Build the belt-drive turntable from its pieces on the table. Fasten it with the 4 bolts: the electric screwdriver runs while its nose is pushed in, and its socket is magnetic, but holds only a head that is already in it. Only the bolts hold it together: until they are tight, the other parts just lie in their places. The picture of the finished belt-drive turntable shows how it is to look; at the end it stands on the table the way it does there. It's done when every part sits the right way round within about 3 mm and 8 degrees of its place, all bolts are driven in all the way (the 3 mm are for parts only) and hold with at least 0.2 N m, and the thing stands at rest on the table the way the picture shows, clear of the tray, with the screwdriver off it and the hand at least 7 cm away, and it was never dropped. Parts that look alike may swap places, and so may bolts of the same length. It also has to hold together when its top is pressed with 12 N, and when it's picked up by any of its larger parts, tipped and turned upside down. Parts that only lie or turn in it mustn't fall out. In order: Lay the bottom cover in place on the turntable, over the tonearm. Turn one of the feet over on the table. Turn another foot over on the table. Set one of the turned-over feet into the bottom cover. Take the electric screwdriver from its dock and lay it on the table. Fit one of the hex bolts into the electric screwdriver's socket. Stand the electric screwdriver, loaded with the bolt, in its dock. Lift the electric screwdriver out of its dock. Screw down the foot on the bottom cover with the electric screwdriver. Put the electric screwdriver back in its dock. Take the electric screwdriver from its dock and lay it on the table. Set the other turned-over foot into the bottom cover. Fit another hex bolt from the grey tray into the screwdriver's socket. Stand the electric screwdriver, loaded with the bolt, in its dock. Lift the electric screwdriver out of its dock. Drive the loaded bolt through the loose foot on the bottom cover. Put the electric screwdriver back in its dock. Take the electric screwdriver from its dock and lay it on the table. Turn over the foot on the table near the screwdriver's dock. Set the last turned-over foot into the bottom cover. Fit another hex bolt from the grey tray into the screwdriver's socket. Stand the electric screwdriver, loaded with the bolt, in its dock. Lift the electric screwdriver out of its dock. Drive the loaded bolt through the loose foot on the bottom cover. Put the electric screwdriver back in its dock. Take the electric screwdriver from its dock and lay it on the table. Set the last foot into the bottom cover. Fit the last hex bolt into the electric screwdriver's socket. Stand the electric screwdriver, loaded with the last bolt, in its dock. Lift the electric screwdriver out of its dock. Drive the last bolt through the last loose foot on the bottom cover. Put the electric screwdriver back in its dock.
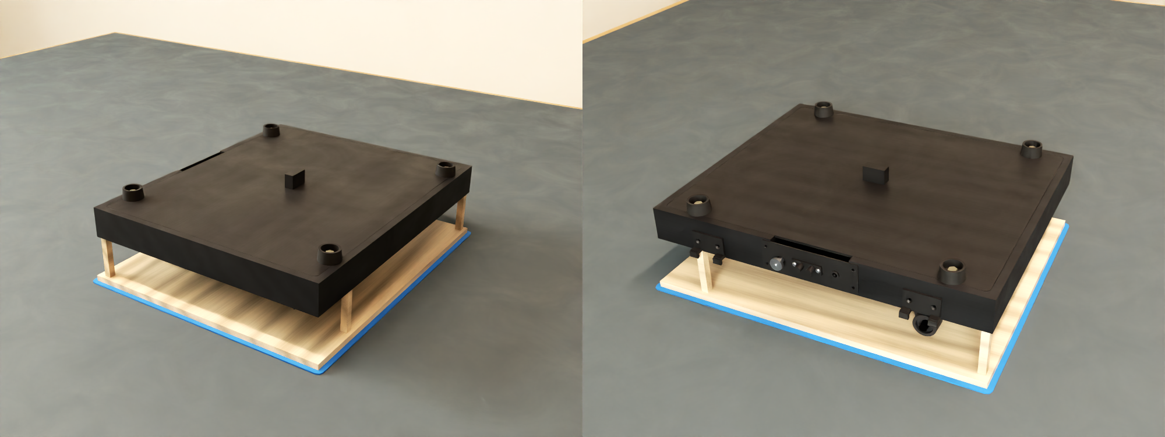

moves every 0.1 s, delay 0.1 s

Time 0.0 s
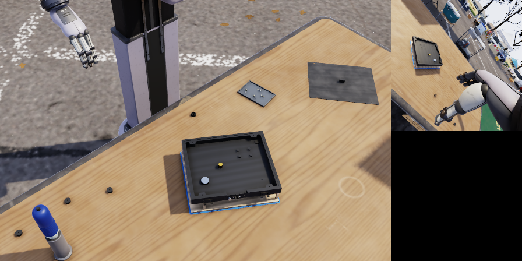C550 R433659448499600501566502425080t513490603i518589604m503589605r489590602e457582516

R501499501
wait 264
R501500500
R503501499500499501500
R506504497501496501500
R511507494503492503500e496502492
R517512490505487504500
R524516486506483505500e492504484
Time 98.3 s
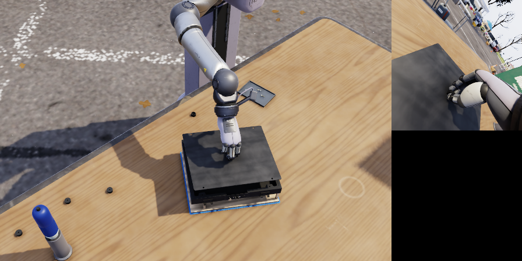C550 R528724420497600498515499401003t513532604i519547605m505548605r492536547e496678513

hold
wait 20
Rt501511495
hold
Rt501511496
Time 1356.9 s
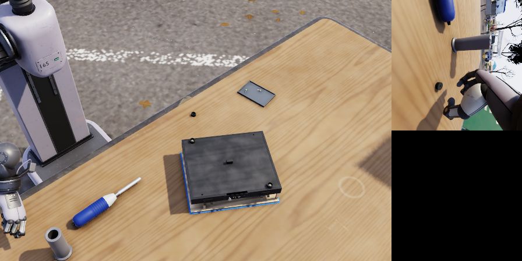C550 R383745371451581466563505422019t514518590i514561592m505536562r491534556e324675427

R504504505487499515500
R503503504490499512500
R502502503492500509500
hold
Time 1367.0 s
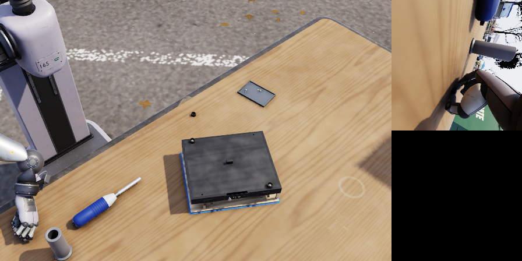C550 R384754372440566455562504422006t514525591i515551592m505536562r491534556e337677424

Rt500502499i500497498m500500497
Rr500500497
Rm500500498
Rm500500498r500500498
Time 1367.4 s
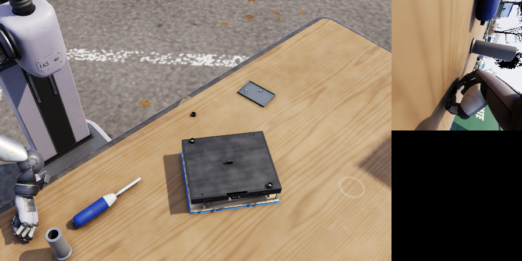C550 R384754372440566455562504422006t514525590i515551591m505536559r491534553e337677424

Rr500501498
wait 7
Ri500497500
R500497501501500499500
R500494500502500498500
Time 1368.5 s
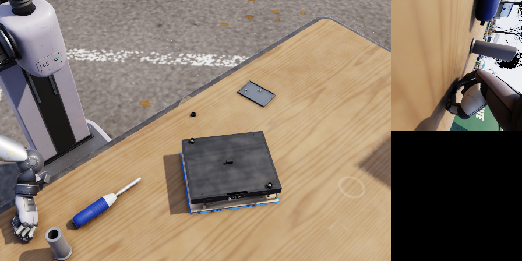C550 R384754372440566455562504422006t514525591i515551592m505536558r491535551e337677424

R500493500505500494500
R500494500508500491500
R500495501512500487500
R499496500514500484500e468507506
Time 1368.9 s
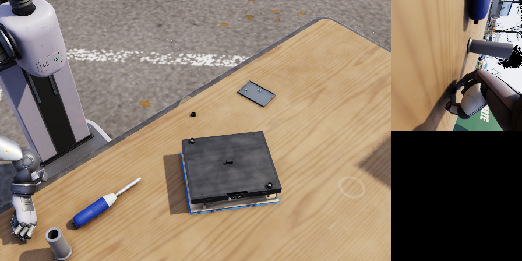C550 R384753372445574460563505422006t514525591i515551592m505536558r491535551e332676425

R499496500516500481500
R499496500517500479500
R499497500517500479500
R500497500517500479500
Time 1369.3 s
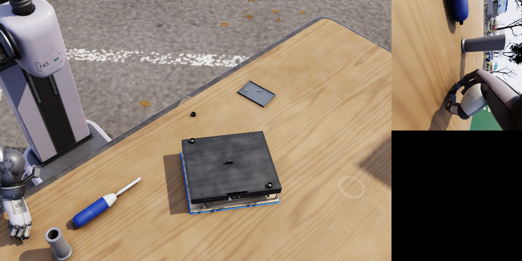C550 R384753372461589475563506423006t514525591i515551592m505536558r491535551e322679427

R500498500517500479500
R500497499517500479500i501497498
R499498499517500479500
R499499500517500479500t501502499
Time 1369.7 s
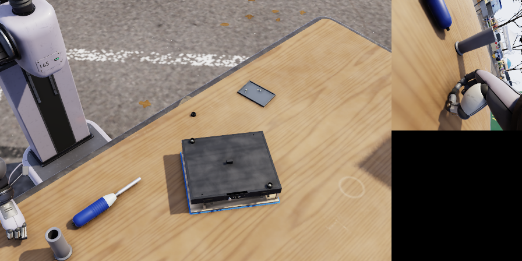C550 R384753372481598492565507424006t514525591i515550592m505536558r491535551e316682429

R499501500517500479500i500498499
R499502500517500479500
R499502500517500479500t500502499
R500501500517500479500
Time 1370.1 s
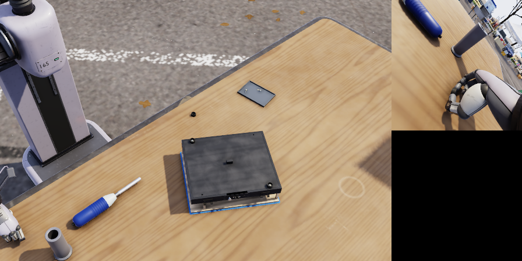C550 R384754373502599511566507425006t515525590i515551592m505536558r491535551e312686430

R500501500517500480500
R500501500517500480500
R500502499515500481500
R500502499514500483500
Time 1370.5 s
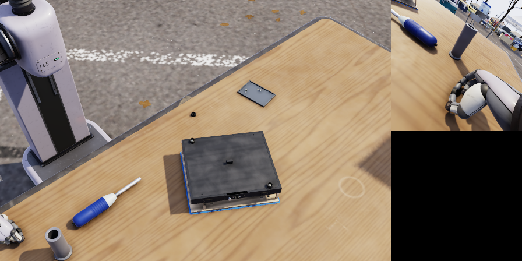C550 R385754373522593529568506427006t515525590i515551592m505536558r491535551e311690430

R500501500511500486500
R500500500508500489500
hold
R501500501502501496500
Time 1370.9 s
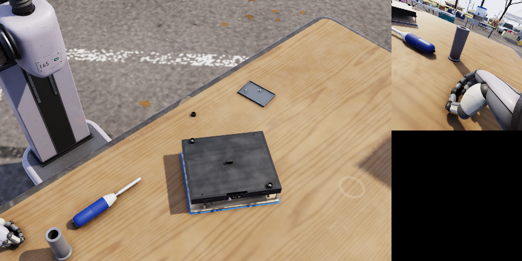C550 R385755373534586538569505427006t515525590i515551592m505536558r491535551e312693430

R501499501
hold
hold
hold
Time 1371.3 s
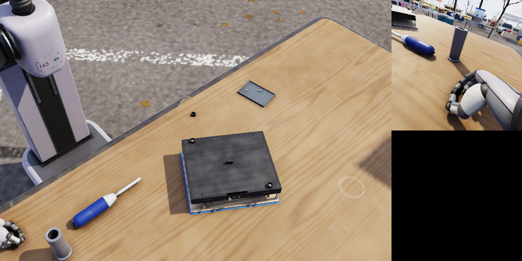C550 R385755373535585538568504427006t515525590i515551592m505536558r491535551e311693430

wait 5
R501500501
R501501501
hold
R500501501
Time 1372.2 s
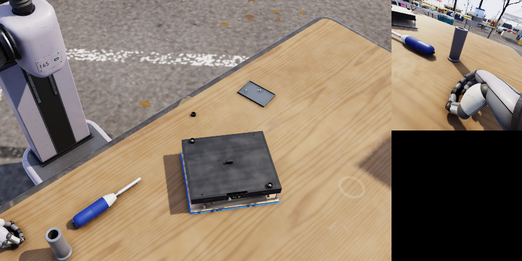C550 R385755373535585538568504427006t515525590i515551592m505536558r491535551e312693430

R501501501
R501502501
R501502501
R500499501
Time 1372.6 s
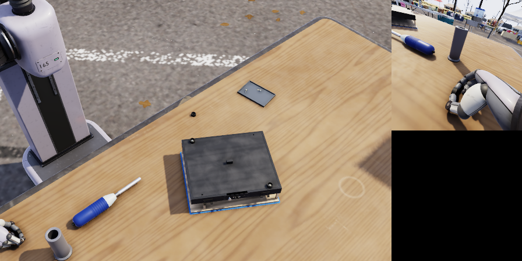C550 R385755373536585538568504427006t515525590i515551592m505536558r491535551e312693430

Rt499501500
hold
R501499501
hold
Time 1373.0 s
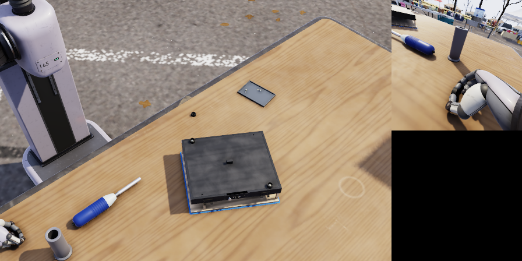C550 R385755373535585538568504427006t514525590i515551592m505536558r491535551e311693430

hold
hold
hold
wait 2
Ri500499500
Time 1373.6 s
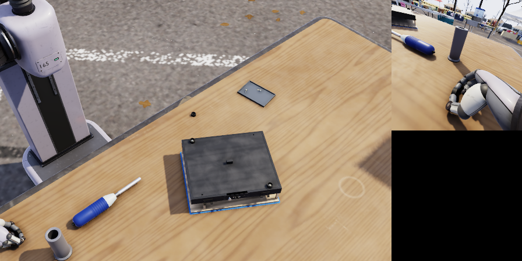C550 R385755373535585538568504427006t514525590i515551592m505536558r491535551e312693430

Rt500499500i500501500
Rt500498500i500502500
Rt500497501i500503500
Rt499495501i499504500
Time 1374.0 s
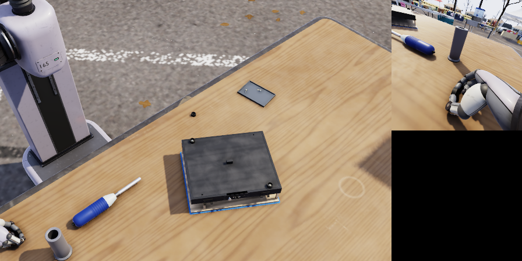C550 R385755373535585538568504427008t514524590i515552592m505536558r491535551e312693430

Rt499493501i499508500m500500501r500500501
Rt500496500m500500503r500499503
Rt500498499m500500504r500499504
hold
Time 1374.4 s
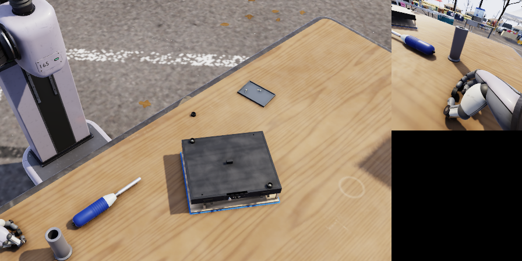C550 R385755373535585538568504427018t514517591i514560592m505536560r491534553e312693430

hold
R500498501
R500496500
R500492500
R499487501
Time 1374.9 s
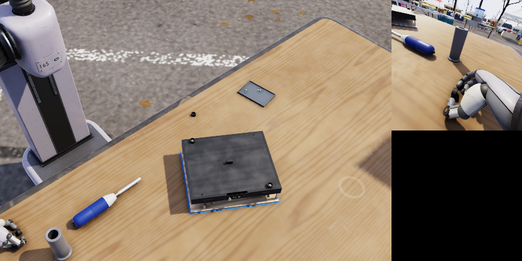C550 R385755373535585538568504427019t514517590i514561592m505536562r491534555e311693430

R500483501
R500479501
R500482501
R500487501
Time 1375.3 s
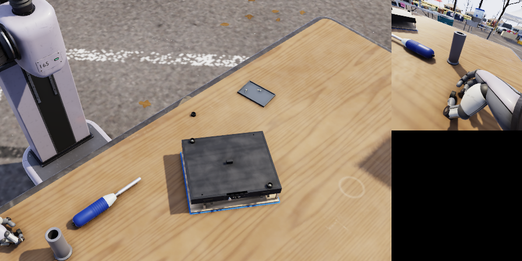C550 R385750373535585538568504427019t514517590i514561592m505536562r491534555e310692431

hold
hold
hold
hold
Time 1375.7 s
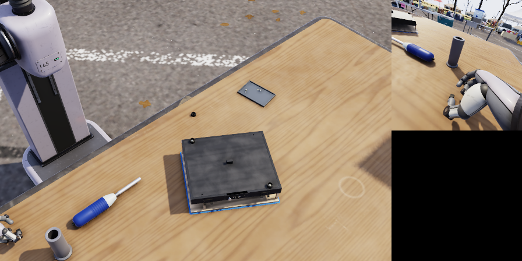C550 R385748373535585538568504427019t514517590i514561592m505536562r491534555e310691431

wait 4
R501499501500500501500
R501498501498500503500
R501497502495500506500
R501495502491500509500
R500493502488500513500
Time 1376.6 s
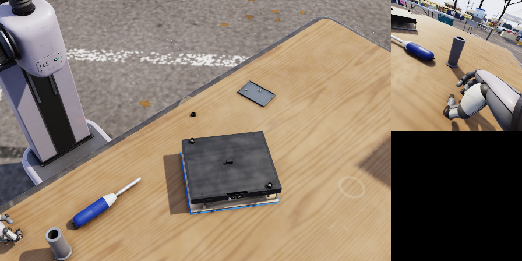C550 R385747373531588535568505427019t514517590i514561592m505536562r491534555e309691431

R501491502484500517500
R501490502481500520500
R501490503479500522500
R501490503478500523500
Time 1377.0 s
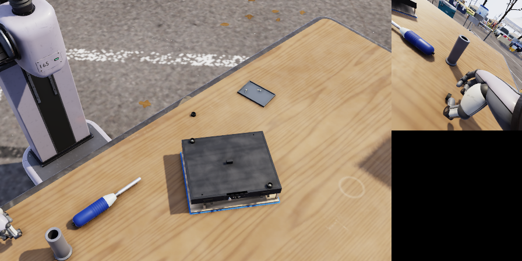C550 R384745373514597518567505426019t514517590i514561592m505536562r491534555e308687432

R501490503478500523500
R500490502478500523500e505489499
R500491501480500520500
R500492501483500517500
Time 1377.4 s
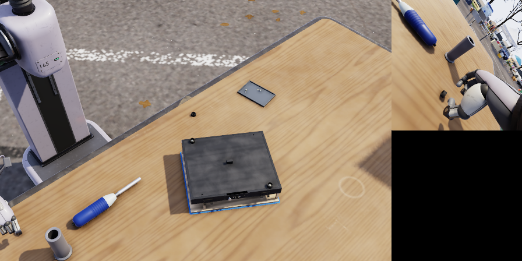C550 R384743373491599496566503425019t514517590i514561592m505536562r491534555e309684432

R501494501487500513500
R501495501491500509500
R501497501494500506500
hold
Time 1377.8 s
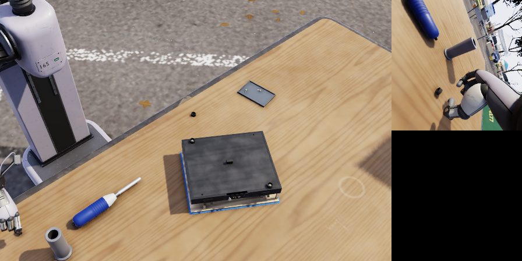C550 R383741373479597484566502425019t514517590i514561592m505536562r491534555e311682432

hold
hold
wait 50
R501500501499500501500
R501502501496500505500
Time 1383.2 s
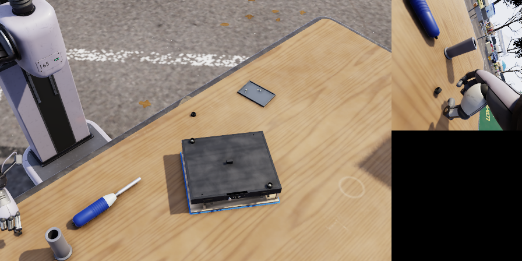C550 R383741373478596483566502425019t514517590i514561592m505536562r491534555e312681431

R502505502493500509500
R503507502489500514500
R504508502486499517500
R504509502485499519500
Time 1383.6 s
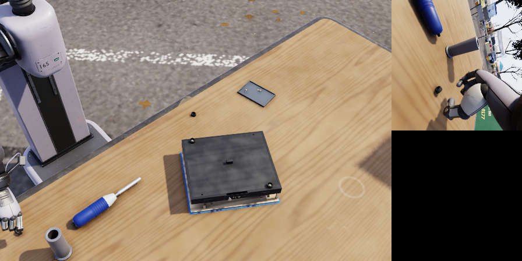C550 R383743373469592476565502424019t514517590i514561592m505536562r491534555e316679430

R503510502484499520500
R503511502484499521500e532493489
R503512501485499519500
R503516501486499517500
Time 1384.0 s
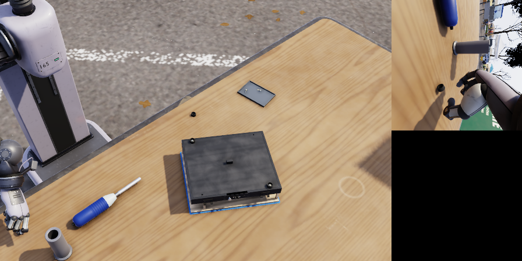C550 R384745373452579462566504425019t514517590i514561592m505536562r491534555e325676427

R502519501489499513500
R501520502
R500518502
R499514502
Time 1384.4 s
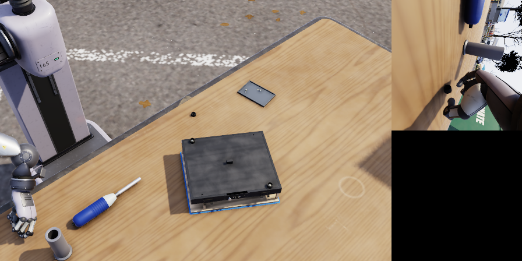C550 R384751373442567453566504425019t514517590i514561592m505536562r491534555e333677424

R499510501
hold
hold
hold
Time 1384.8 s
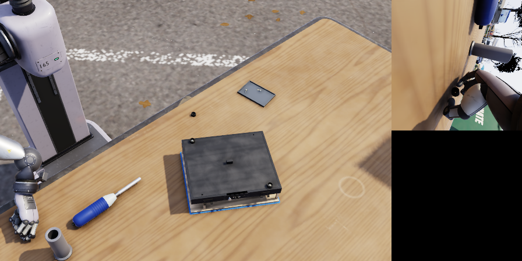C550 R384754373442566453566504425019t514517590i514561592m505536562r491534555e334678424

hold
hold
hold
Ri500501500
hold
hold
hold
hold
hold
hold
hold
R501500501
hold
hold
hold
hold
hold
hold
hold
hold
Ri500499500
hold
hold
hold
R500500501i500500499
hold
hold
hold
hold
Ri500499501
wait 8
Ri500500501
Ri500501500
hold
hold
hold
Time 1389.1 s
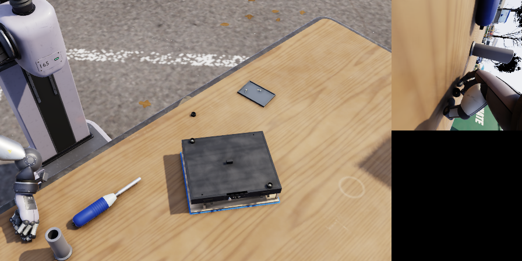C550 R384754373442566453566504425019t514517590i514561592m505536562r491534555e334678424

Ri500500501
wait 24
Ri500501500
hold
hold
hold
hold
hold
hold
Ri500500501
hold
hold
R500499499
Rt501504500i501496500
R501499499t501505500i501495500
Ri501495500
Rt500503500i500495500
Ri500495500
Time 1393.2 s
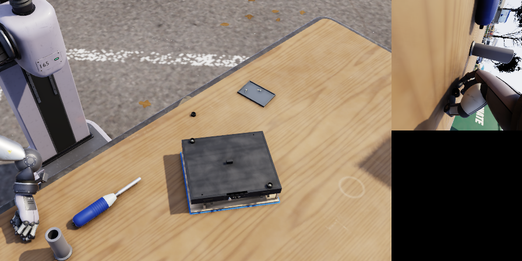C550 R384754372442566453566504425011t514522590i514556592m505536562r491534555e334678424

Rt500502500i500495500
Rt500502500i500495500
Rt500503500i500495500
Rt500503500i501495500
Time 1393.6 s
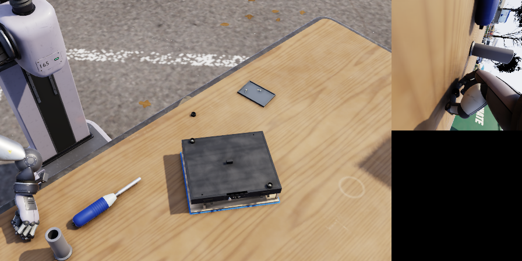C550 R384754372442566453566504425007t514525591i515551592m505536562r491534555e334678424

Rt500500499i500498499
Rt500501499i500498498m500500498r500500499
Rt501502499i501496498r500500498
Rt501503499m500500497
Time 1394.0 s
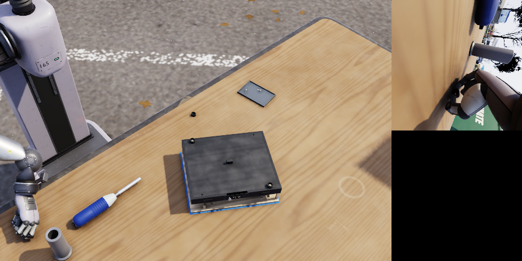C550 R384754372442566453566504425006t514525590i515550592m505536560r491534554e334678424

Rr500500498
Rm500500498r500501498
Rt500502499
hold
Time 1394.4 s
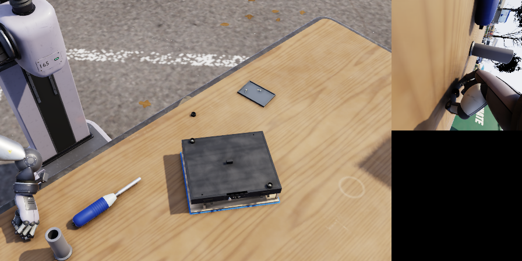C550 R384754372442566453566504425006t515525590i515550592m505536558r491534552e334678424

Rr500500499
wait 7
R500499501
R500496500501500499500
R500493500503500497500
R500493500506500493500
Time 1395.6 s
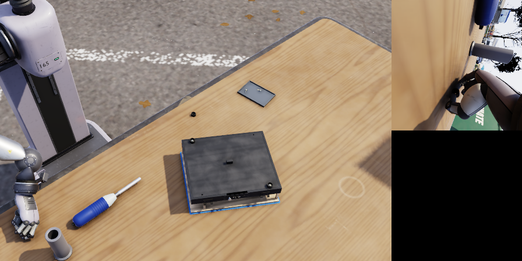C550 R384754372442567453566504425005t515525590i515550592m505536558r491534551e333678424

R500494500510500490500
R500496500513500486500
R500496499516501483500
R500496500517500481500
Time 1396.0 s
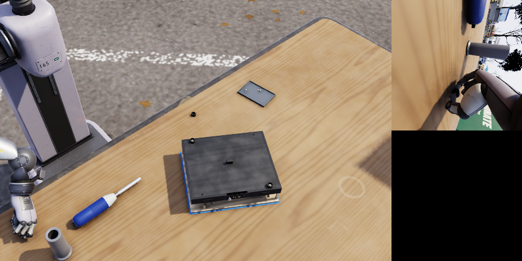C550 R384753372450577461566505425005t515525590i515550592m505536558r491534551e327678426

R500496500518500480500
R499497500518500480500
R499498500518500480500
R499498500518500480500
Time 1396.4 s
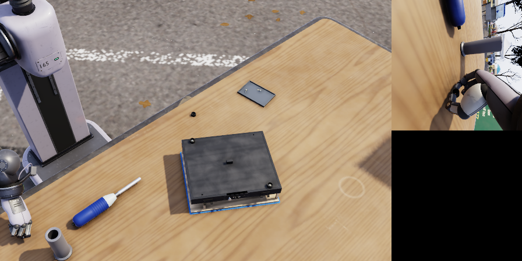C550 R384753372466591477567506426005t515525590i515550592m505536558r491534551e319680428

R499498500518500480500e480514507
R499498500518500480500
R500500500518500480500
R500501500518500480500
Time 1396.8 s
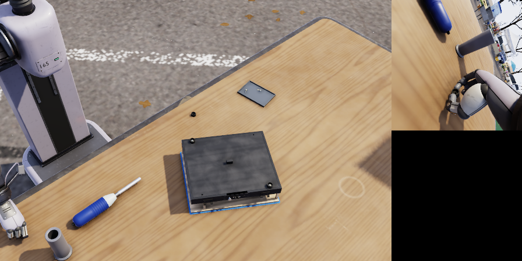C550 R384753373486599496568507427005t515525590i515550592m505536558r491534551e313684430

R500502500518500480500
R500501500518500480500
R499501500518500480500
R499501500518500480500
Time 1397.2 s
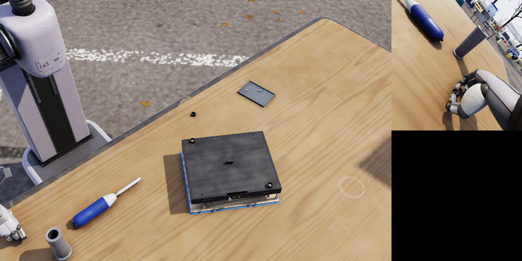C550 R385754373506599515570507429005t515525590i515550592m505536558r491534551e311688430

R500502500517500481500
R500502499516501482500
R500501499513501485500
R500501500510500488500
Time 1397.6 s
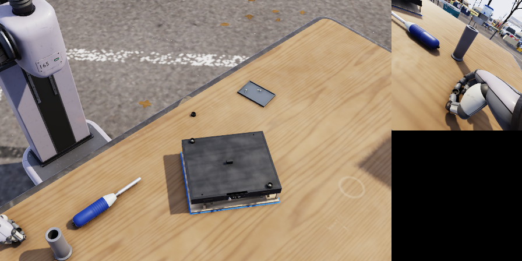C550 R385755374524591533571506430005t515525590i515550592m505536558r491534551e312691430

R501500500507500491500
R501500501505500494500
hold
hold
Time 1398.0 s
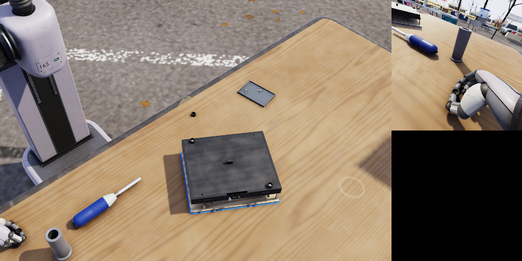C550 R385755374533586540571505430005t515525590i515550592m505536558r491534551e313693429

hold
hold
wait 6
R500500501t499501500
hold
